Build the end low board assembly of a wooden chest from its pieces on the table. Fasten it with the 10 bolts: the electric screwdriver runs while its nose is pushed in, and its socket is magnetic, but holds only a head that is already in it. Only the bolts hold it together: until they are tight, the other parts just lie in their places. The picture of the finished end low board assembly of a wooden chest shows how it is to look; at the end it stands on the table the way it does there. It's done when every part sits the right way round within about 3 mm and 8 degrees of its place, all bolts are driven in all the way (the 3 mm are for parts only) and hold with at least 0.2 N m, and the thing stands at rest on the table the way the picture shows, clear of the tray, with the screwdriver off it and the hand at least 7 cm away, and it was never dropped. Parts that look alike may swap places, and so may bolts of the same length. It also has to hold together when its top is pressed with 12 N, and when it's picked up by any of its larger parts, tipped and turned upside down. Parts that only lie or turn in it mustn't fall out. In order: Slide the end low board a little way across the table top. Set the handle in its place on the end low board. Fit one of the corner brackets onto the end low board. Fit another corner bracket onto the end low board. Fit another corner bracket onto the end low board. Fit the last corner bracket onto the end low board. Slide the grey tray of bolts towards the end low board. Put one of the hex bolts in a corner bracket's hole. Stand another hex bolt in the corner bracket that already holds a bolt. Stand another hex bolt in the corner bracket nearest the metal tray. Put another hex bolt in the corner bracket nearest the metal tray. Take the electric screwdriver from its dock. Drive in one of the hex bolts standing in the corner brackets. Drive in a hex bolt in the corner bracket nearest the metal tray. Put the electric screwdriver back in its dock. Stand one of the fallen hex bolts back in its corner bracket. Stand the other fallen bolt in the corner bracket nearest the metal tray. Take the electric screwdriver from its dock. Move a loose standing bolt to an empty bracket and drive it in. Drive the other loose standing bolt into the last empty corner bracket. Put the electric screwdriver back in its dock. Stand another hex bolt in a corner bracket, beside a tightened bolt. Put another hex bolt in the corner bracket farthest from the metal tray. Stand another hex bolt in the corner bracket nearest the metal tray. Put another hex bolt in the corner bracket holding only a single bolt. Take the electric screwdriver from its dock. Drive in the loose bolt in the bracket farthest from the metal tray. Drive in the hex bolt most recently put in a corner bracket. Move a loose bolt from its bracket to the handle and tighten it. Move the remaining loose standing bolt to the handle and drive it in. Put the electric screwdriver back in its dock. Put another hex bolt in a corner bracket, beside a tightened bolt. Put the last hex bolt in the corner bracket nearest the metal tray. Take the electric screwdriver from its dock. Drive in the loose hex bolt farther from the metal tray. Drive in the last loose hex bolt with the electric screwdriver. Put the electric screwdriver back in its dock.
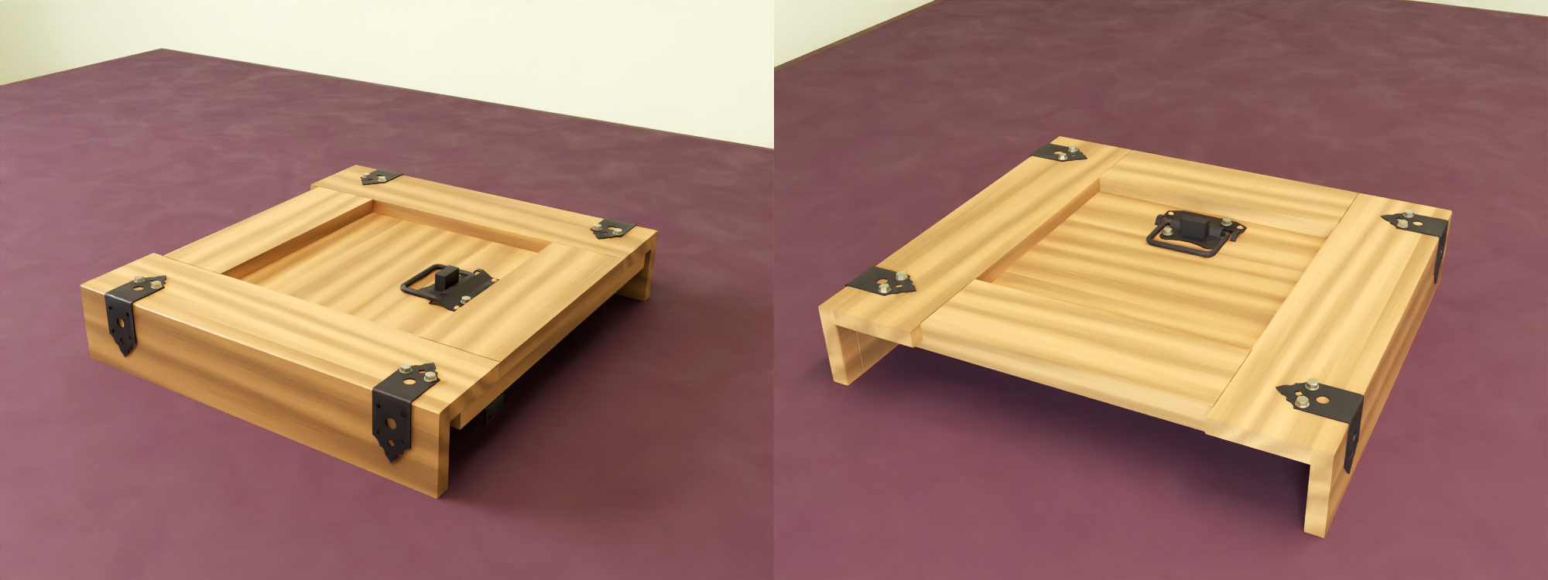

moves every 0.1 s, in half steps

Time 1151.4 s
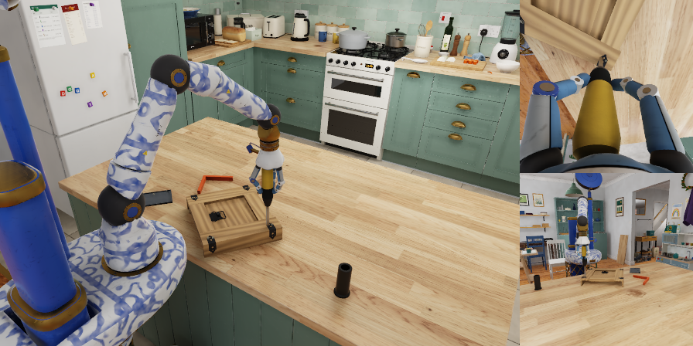C530 R513668518504600502596496529027t500465646i514507645m487507646e448561477

hold
hold
hold
hold
R500504500
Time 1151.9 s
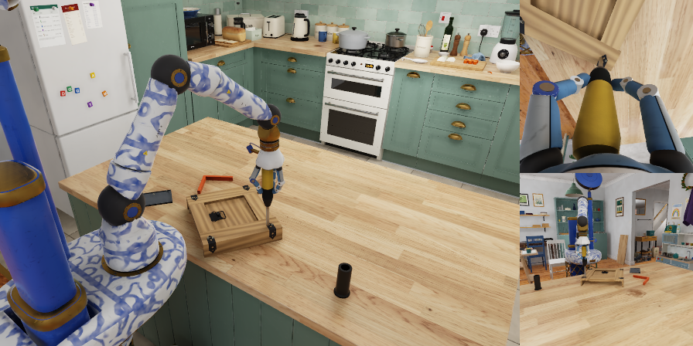C530 R513668518504600502596496529027t500465646i514507645m487507646e448561477

hold
Rm526474475
R500504500
hold
Ri474476476
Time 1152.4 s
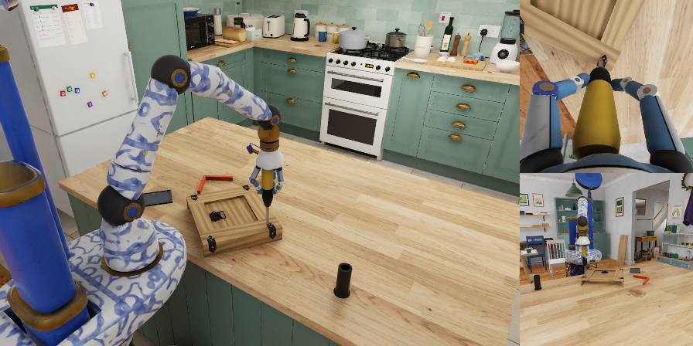C530 R513668518504600502596496529027t500465646i514507645m487507646e448561477

R500504500
hold
hold
R500504500
hold
